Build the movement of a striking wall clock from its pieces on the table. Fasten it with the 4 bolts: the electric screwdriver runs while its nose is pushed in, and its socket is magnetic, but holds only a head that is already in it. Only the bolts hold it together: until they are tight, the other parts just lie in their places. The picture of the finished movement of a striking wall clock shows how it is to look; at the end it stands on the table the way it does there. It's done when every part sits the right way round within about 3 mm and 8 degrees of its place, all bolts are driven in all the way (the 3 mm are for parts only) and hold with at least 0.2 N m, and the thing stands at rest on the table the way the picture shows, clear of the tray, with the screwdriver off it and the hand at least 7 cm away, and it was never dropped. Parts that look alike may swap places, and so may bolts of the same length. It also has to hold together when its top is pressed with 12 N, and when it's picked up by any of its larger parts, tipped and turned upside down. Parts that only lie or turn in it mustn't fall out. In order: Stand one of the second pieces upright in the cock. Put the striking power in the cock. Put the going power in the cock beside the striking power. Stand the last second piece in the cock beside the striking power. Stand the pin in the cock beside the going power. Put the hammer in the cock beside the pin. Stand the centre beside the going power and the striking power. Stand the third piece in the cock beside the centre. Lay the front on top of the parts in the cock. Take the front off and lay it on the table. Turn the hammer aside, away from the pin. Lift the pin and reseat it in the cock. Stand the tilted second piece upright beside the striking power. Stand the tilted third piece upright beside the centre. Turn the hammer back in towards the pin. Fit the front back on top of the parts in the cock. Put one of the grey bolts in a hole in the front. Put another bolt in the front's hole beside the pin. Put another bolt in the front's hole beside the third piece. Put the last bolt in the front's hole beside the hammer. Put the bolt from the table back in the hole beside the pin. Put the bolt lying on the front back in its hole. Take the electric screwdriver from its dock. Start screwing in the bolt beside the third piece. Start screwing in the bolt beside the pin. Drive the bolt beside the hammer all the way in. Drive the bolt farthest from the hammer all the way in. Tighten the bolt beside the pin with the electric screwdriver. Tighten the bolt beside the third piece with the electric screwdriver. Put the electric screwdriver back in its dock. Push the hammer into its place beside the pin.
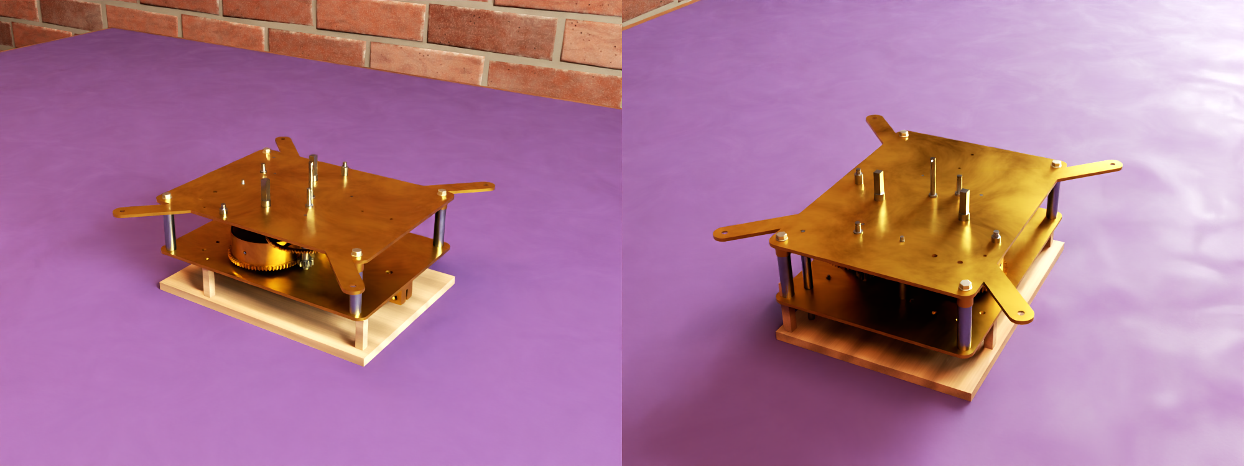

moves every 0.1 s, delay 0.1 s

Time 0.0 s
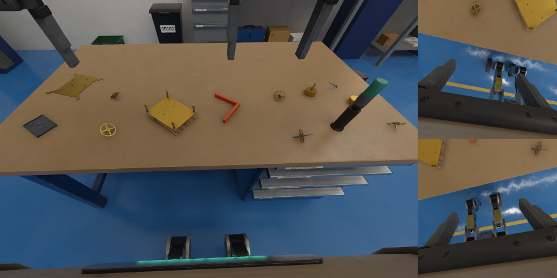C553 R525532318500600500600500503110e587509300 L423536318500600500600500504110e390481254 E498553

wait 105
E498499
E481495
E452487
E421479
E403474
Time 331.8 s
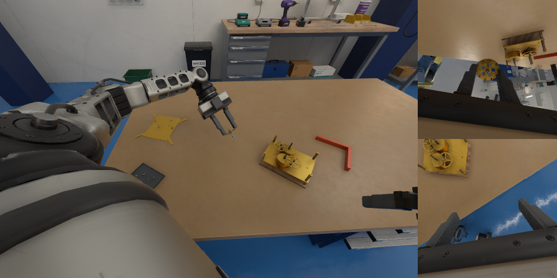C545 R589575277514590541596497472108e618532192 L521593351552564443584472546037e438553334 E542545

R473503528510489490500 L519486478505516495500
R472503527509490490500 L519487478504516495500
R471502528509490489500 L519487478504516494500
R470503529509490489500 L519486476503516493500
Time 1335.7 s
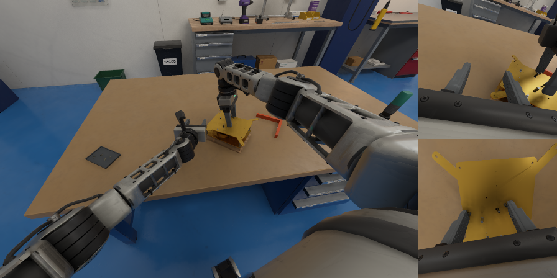C545 R525607383520597487466494406070e546545326 L487602378512526596599493490060e443576265 E475545

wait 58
R500498499499501500500
R499498499499502500500
R499499499500502500500
hold
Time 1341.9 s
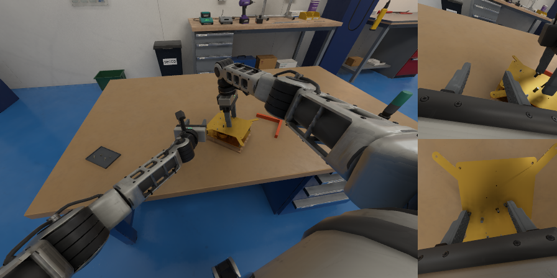C545 R525607383520597486464494407070e545545326 L487602378512526596599493490060e443576264 E475545

hold
hold
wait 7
R500498500
hold
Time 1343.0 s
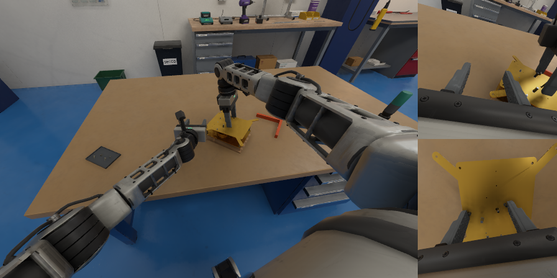C545 R525607383520597486464494407070e545545326 L487602378512526596599493490060e443576265 E475545

hold
hold
hold
hold
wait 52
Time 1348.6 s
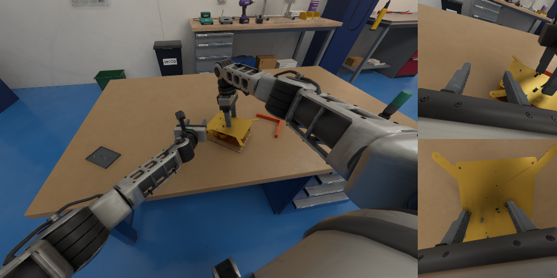C545 R525607383520597486464494407070e545545326 L487602378512526596599493490060e443576265 E475545

hold
R500499500
R501499500
hold
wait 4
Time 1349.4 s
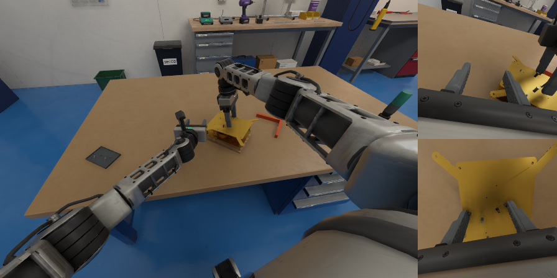C545 R526607383520597486464494407070e545545326 L487602378512526596599493490060e443576265 E475545

hold
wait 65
R500499500
R499500500
hold
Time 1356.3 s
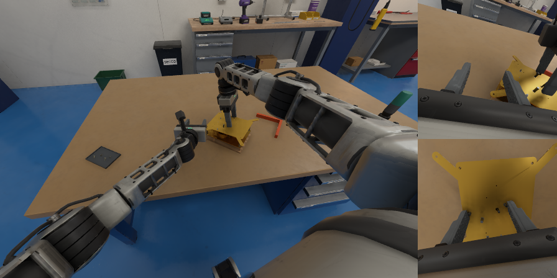C545 R526607383520597486464494407070e545545326 L487602378512526596599493490060e443576265 E475545

R499500499
hold
R500500500
hold
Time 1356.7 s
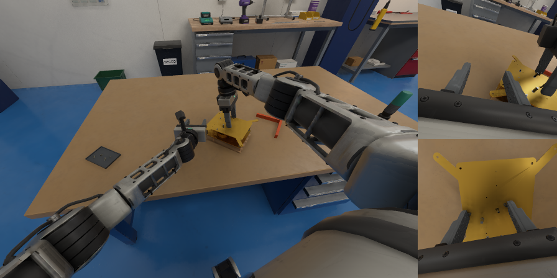C545 R525607383520597486464494407070e545545326 L487602378512526596599493490060e443576265 E475545

hold
hold
hold
hold
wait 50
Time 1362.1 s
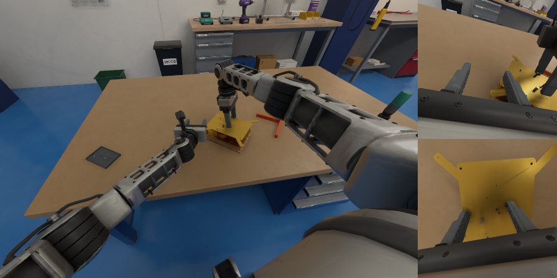C545 R525608383520597486464494407070e544545326 L487602378512526596599493490060e443576265 E475545

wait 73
R500497500
hold
R500496499
hold
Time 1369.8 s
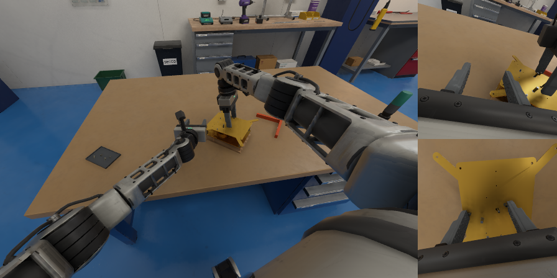C545 R525607383520597486464494407070e545545326 L487602378512526596599493490060e443576265 E475545

R500498499500499500500
R500499498499498500500
hold
hold
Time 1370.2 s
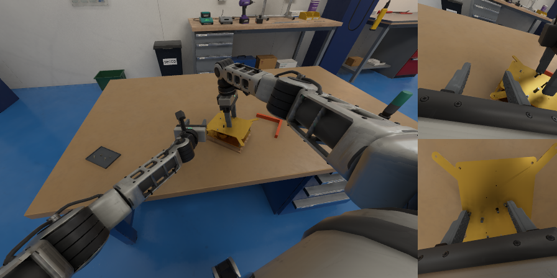C545 R525607383520597486465494406070e546545326 L487602378512526596599493490060e443576264 E475545

R499499499500499500500
hold
hold
hold
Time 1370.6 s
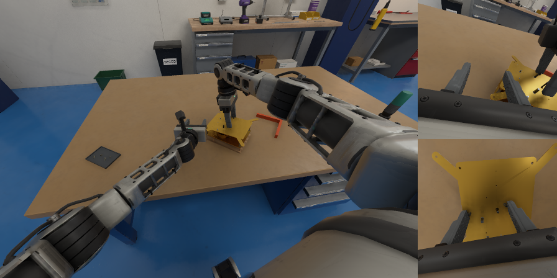C545 R525607383520597487466494406070e546545326 L487602378512526596599493490060e443576264 E475545

hold
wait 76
R500499500
hold
R500498501
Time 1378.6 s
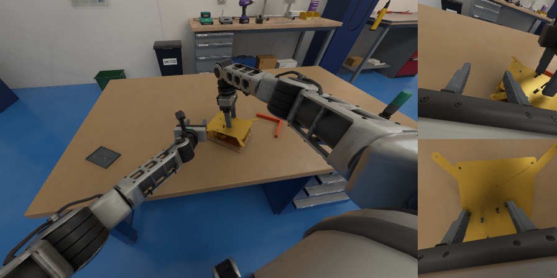C545 R525607383520597487466494406070e546545326 L487602378512526596599493490060e443576265 E475545

hold
R501498500500501500500
hold
hold
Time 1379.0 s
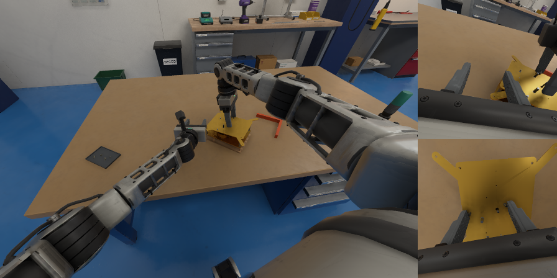C545 R525607383520597487466494406070e546545326 L487602378512526596599493490060e443576264 E475545

hold
hold
hold
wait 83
R499499499
